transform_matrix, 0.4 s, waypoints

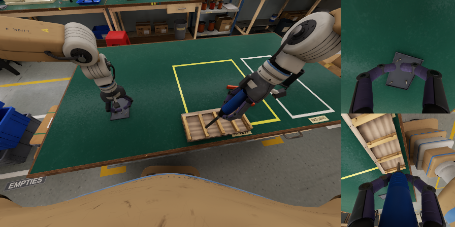R 320 -191 188, -5 33 -94, -98 15 11, 24, tips 0 -20 146, 0 21 147. L 411 228 63, 0 0 -100, -51 86 0, 7, tips 0 12 130, 0 -12 131. Base. Head 0 57. Camera 99 -2 516, 54 0 -84, 0 -100 0
right matrix: -0.179 -0.982 -0.053 0.320 -0.932 0.152 0.329 -0.191 -0.315 0.109 -0.943 0.188; gripper: 0.024; thumb: 0.000 -0.020 0.146; index: 0.000 0.021 0.147
left matrix: -0.863 -0.505 -0.004 0.411 -0.505 0.863 -0.004 0.228 0.005 -0.002 -1.000 0.063; gripper: 0.007; thumb: 0.000 0.012 0.130; index: 0.000 -0.012 0.131
base: 0.000 0.000 0.000
head: 0.001 0.996

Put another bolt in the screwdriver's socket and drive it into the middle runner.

right matrix: -0.175 -0.984 -0.042 0.329 -0.947 0.157 0.280 -0.121 -0.269 0.089 -0.959 0.198; gripper: 0.009; thumb: 0.000 0.006 0.134; index: 0.000 -0.019 0.123
left matrix: -0.944 0.331 -0.002 0.431 0.331 0.944 0.001 0.258 0.002 0.000 -1.000 0.053; gripper: 0.009; thumb: 0.000 0.013 0.130
base: 0.000 0.000 -0.001
